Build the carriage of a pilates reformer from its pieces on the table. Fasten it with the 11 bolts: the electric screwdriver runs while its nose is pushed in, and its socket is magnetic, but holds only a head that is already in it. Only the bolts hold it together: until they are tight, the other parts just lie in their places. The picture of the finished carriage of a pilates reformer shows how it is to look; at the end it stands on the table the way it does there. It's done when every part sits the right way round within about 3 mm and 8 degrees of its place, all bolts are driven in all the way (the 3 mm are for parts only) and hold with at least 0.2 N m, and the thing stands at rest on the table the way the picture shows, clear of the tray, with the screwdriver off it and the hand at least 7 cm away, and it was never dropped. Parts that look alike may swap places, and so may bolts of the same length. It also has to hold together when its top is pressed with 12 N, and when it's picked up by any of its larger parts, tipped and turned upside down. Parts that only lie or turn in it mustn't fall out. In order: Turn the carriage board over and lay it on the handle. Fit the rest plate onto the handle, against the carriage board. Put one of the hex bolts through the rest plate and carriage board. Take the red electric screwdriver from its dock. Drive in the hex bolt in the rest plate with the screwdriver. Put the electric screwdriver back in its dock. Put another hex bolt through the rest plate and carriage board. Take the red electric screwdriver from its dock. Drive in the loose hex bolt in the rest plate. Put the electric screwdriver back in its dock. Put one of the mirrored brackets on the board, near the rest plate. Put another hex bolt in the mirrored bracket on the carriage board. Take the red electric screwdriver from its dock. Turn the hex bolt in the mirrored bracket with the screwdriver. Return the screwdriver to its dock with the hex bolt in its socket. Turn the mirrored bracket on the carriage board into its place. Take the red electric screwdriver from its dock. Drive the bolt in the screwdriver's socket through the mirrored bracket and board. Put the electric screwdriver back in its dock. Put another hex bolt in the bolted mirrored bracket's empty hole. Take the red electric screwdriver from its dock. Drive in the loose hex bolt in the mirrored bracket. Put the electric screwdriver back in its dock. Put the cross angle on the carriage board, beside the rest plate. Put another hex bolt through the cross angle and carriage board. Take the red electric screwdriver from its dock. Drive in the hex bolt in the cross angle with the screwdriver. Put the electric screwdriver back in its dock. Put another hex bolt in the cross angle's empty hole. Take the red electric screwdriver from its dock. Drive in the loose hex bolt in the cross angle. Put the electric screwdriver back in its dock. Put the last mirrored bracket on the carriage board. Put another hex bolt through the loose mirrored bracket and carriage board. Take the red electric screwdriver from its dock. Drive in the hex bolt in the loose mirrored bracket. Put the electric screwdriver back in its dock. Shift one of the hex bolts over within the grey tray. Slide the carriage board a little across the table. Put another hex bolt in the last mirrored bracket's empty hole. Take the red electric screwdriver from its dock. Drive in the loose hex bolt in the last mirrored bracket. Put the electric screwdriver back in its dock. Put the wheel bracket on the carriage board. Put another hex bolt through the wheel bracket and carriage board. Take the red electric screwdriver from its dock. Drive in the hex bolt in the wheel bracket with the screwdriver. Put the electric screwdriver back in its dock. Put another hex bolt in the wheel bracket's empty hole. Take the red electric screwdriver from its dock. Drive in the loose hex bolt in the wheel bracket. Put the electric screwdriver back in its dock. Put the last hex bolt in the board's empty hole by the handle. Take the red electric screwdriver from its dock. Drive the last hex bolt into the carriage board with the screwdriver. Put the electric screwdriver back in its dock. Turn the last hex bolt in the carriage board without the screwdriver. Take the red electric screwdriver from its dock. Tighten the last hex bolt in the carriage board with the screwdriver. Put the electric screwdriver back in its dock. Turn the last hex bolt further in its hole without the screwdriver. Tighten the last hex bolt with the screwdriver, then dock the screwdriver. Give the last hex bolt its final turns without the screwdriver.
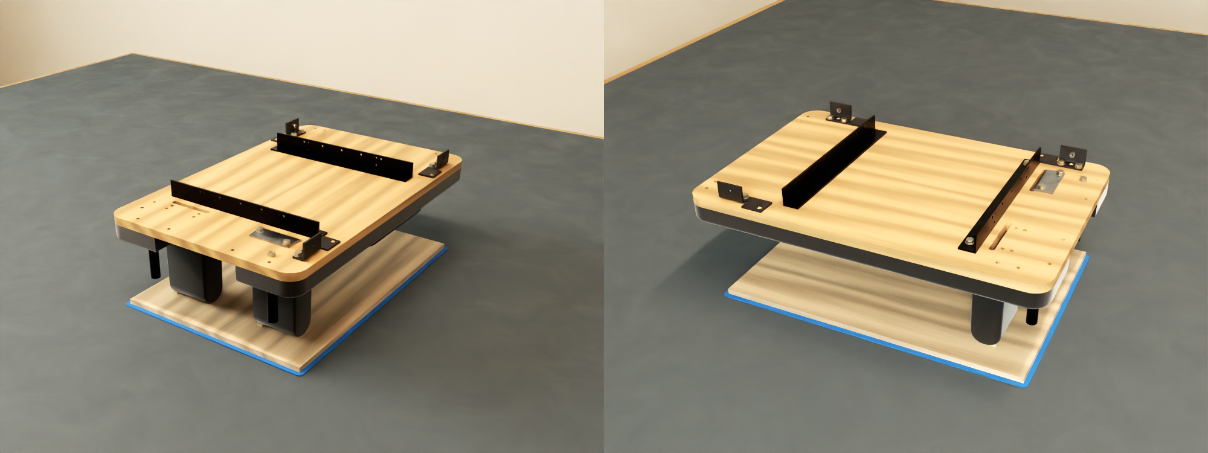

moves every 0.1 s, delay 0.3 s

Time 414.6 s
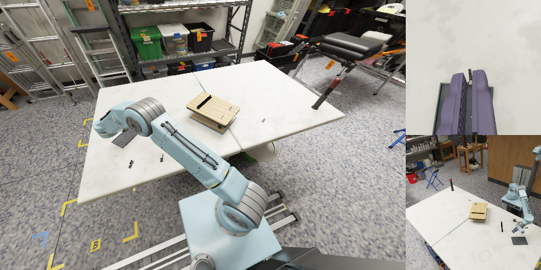C552 R403642392511561579596515475007e459571325

R553499509495513519500
R554500510495513519500e544477513
R553499510494513519500
R553498511494514518500
R553497510494514518500
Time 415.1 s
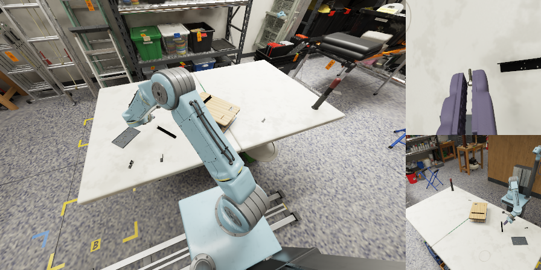C552 R432639397504570572576544453007e482551332

R553498509493514518500
R554498510493515517500
R554498509493515517500
R553497508492515517500e545489501
R551496508492515516500
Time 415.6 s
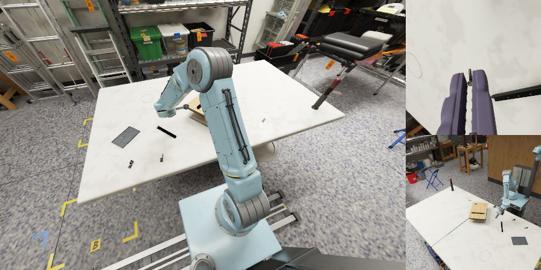C552 R461638402496577563543558431007e506541336

R551496509492515515500
R549496509492515514500
R549496509492515514500
R547496508493514513500
R545497508493513512500
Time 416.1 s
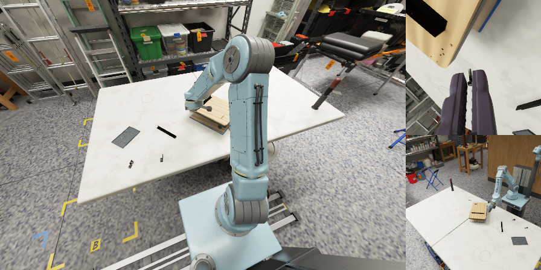C552 R490636407489583554502554416007e529535335

R543498508492513512500e550509501
R548499509491515512500e550511499
R551499509490516513500e551514497
R553498510489516513500
R551495510489516513500
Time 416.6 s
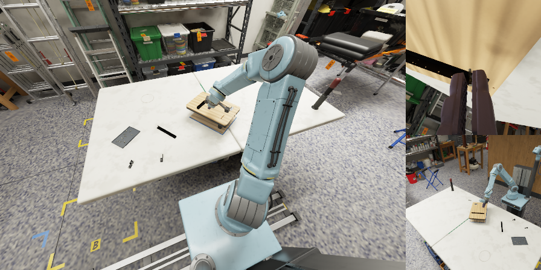C552 R515634411481587546468539414007e553536335

R549495510490516512500
R545497508491514510500
R535500507492511507500
R525502506494508505500
R515505504497505503500
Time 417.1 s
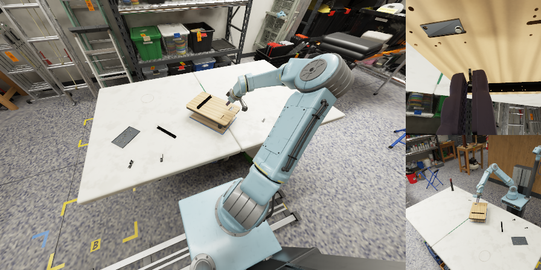C552 R543632416473589536436511424007e580545332

R508507501499502502500
R502506500
R501504501
hold
R500501500
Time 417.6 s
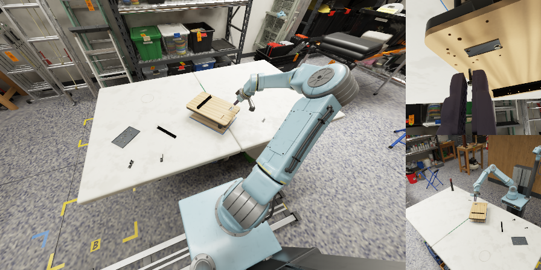C552 R553634418470590532428501431007e588551332

hold
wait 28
R499504501
R497508502499500500500
R498510502
R499508501
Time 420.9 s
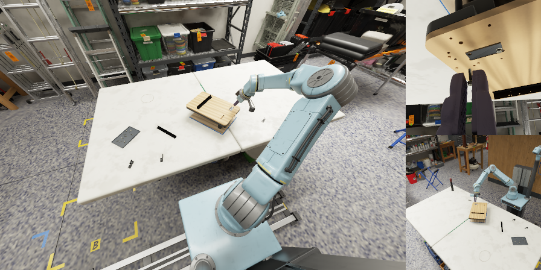C552 R554635418470590532428501431007e589552332

R501505500
hold
R501501500
hold
hold
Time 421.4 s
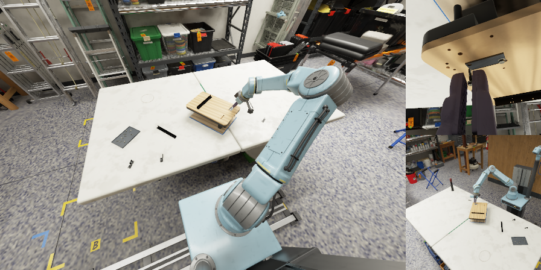C552 R553639419470590531428500430007e589554334

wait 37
R499500499501500500500
R499500499502500500500
hold
hold
hold
hold
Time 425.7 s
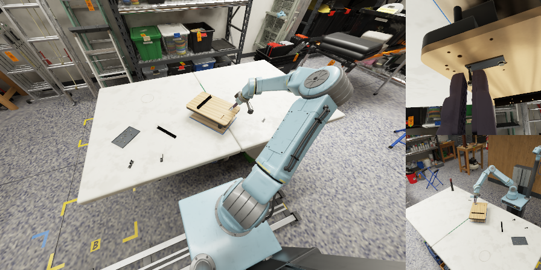C552 R553639418470590533428501430007e589554334

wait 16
R500502499
R500505499e501505500
R500506500
R500505500e500506500
hold
hold
hold
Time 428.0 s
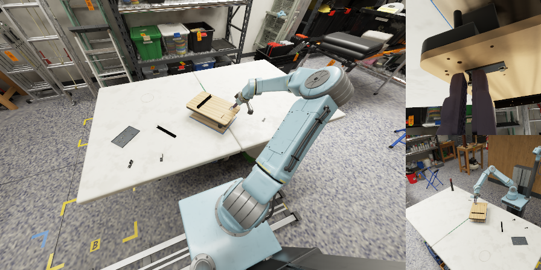C552 R553640418470589533428501431007e589554334

hold
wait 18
R500497500
R500493500
R500493500e500492501
hold
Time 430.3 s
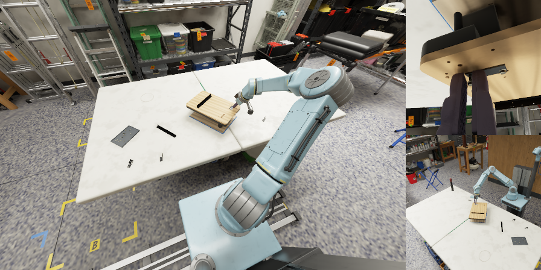C552 R553639418470589533428501431007e589554334

hold
R500501500
hold
hold
hold
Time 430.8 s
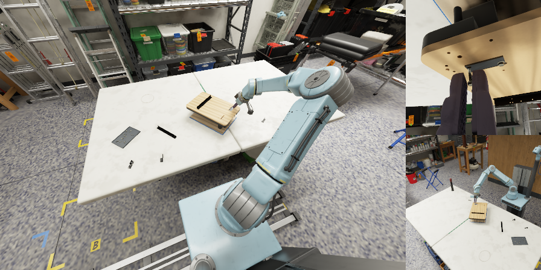C552 R553640418470589533428501431007e589554334

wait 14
R499500500
R499500501498500500500
R499500501497500500500
hold
hold
hold
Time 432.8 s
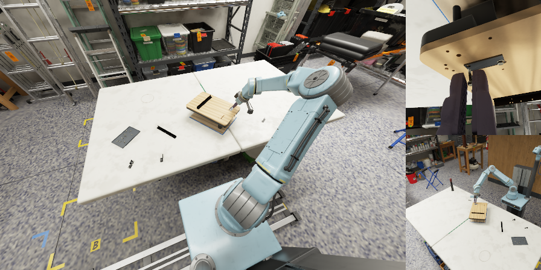C552 R553639419470590531428500431007e589554334

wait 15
R501500500
R502500500500500502500
R502500500500500503500
R502500500500500502500
hold
hold
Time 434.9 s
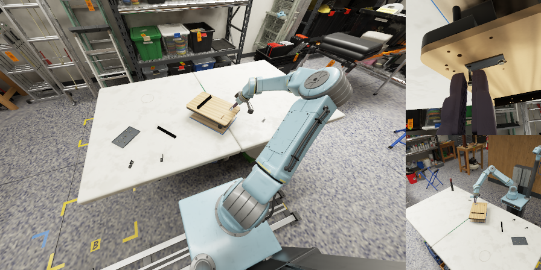C552 R553639418468590531428498431007e589555334

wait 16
R499500500500500499500
R498500500500500497500
R498500500500500496500
hold
hold
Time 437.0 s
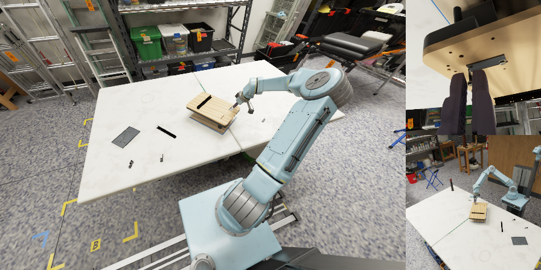C552 R553639419468590531428498430007e590555334

hold
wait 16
R500500499500500498500
R500500499500500496500
hold
hold
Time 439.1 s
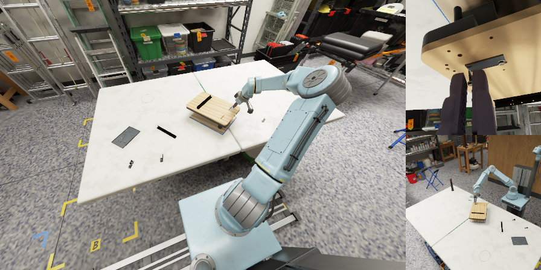C552 R553639418471591531428501431007e588554335

hold
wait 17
R499500501
hold
hold
hold
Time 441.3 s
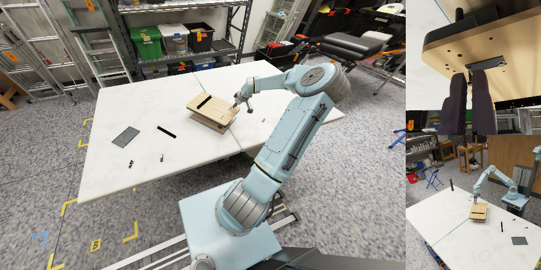C552 R553639418474592531428503431007e586552335

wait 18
R501500500500500503500
R502500500500500508500
R503500500500500508500
R501500500
hold
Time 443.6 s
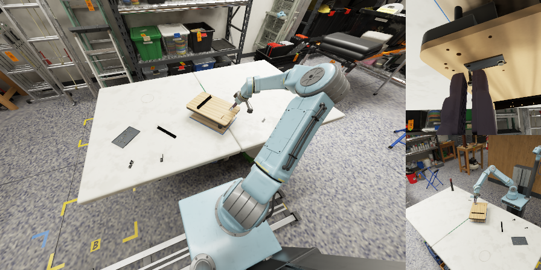C552 R553639419472591531428502430007e587553335

hold
hold
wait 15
R500500500500500498500
R499500500499500496500
R498500500499500496500
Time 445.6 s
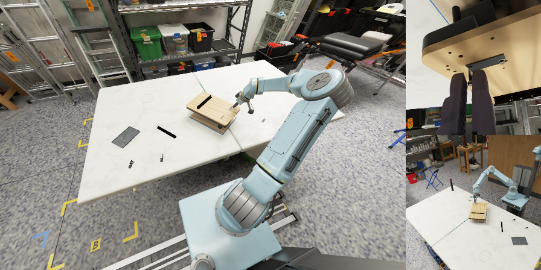C552 R553639419466589531428497430007e591556334

hold
hold
hold
hold
hold
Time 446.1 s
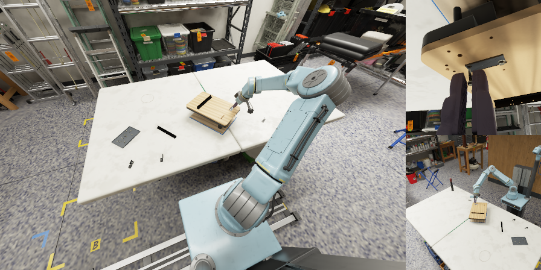C552 R553639419470591530428499431007e588554335

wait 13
R500501500
R500503500e503505499
R500505500
R501506500
hold
R500502500
hold
hold
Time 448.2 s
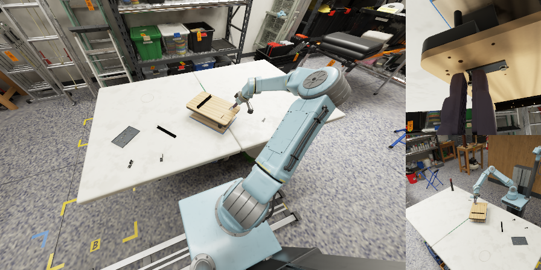C552 R553640419470591530428499430007e589555335

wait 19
R500501500
hold
R500501500
hold
hold
hold
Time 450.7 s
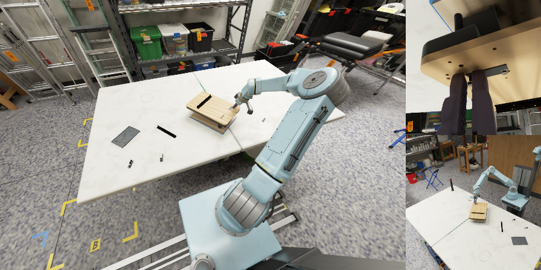C552 R553641419470591530428499430007e589555335

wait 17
R500500500500500500504
hold
hold
hold
hold
hold
hold
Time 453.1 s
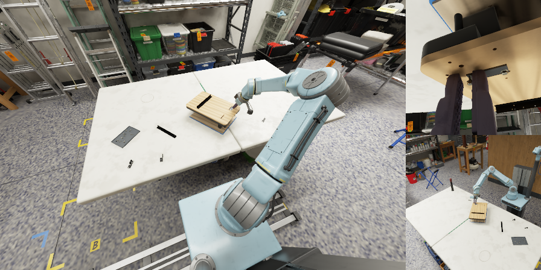C552 R553641419470591530428499430011e589555335

hold
hold
hold
hold
hold
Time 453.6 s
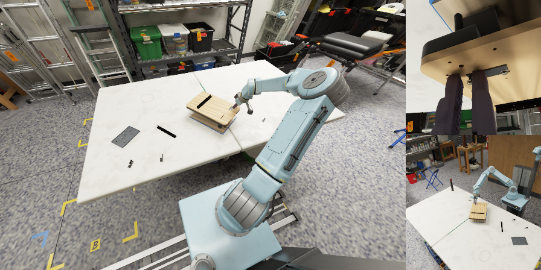C552 R553641419470591530428499430011e589555335

hold
hold
hold
hold
R500498500
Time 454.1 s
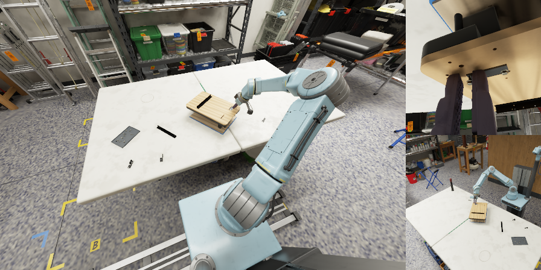C552 R553641419470591530428499430011e589555335

R500494500
R500491500e500492499
R500494500
hold
hold
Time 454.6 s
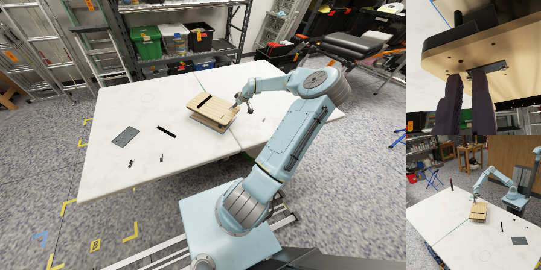C552 R553640419470591530428499430011e589555335

hold
hold
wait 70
R500495500
R501489500500500500535
R508483498499499497500
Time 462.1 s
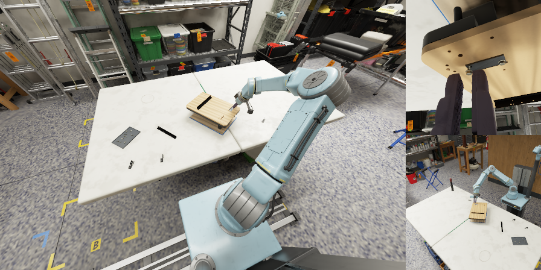C552 R553640419470591530428499430011e589555335

R517479496498497494500
R528477495497494489500
R539478496496491485500
R545478497495490482500
R547478495493489482500
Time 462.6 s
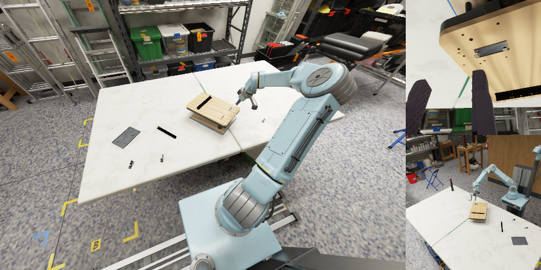C552 R558632417475593527430503428046e588551332

R549476493492488482500
R551477492492489482500
R549476492491489482500
R548475492490489483500
R548475491490489483500e496498503
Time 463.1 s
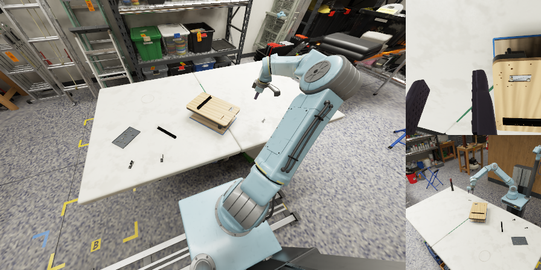C552 R583619414503599514449513415046e583545330

R548475491489489483500
R544478493489490485500
R539481495490491487500
R533484496492493489500
R524488498494495492500
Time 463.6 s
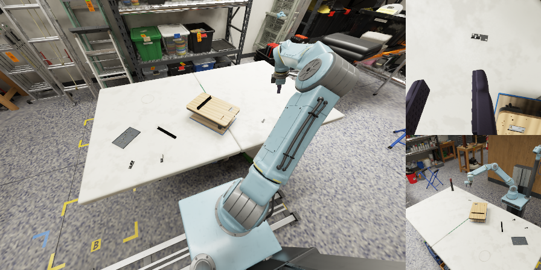C552 R609606409532595499471508405046e580544331

R514492500496497495500
R505497500
hold
hold
hold
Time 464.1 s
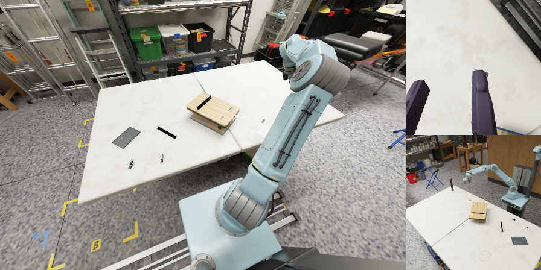C552 R623599408546588492482500402046e578546334

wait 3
B500499500
B500494500
B500485500
B500475500
B500466500
B500458500
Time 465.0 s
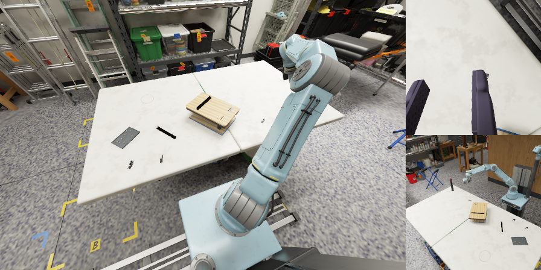C552 R623599408546588492482501402046e578546334

B500452500
B500446500
B500441500
B500437500
B500435500
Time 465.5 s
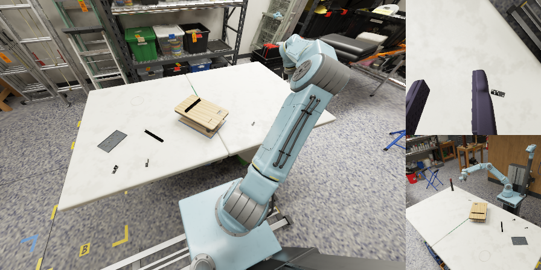C552 R623599408546588492482500402046e575546333

B500435500
B500435500
B500437500
B500440500
B500445500
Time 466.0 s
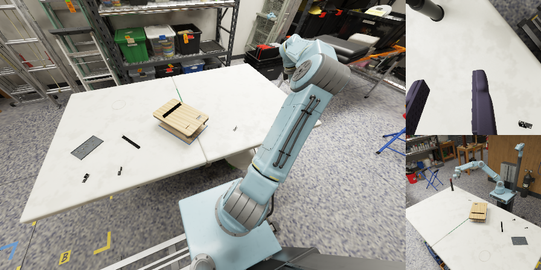C552 R623599408546588492482500402046e575546333

B500450500
R500500500 B501458500
B501465500
B499473500
B499482500
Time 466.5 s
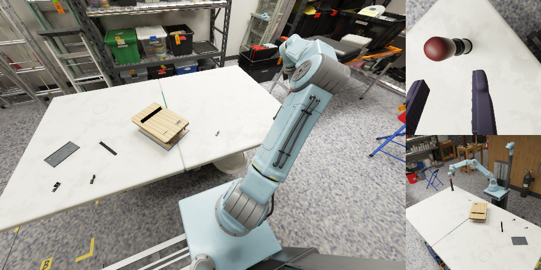C552 R622599408546588492482500402046e576546333

B501492500
hold
hold
hold
hold
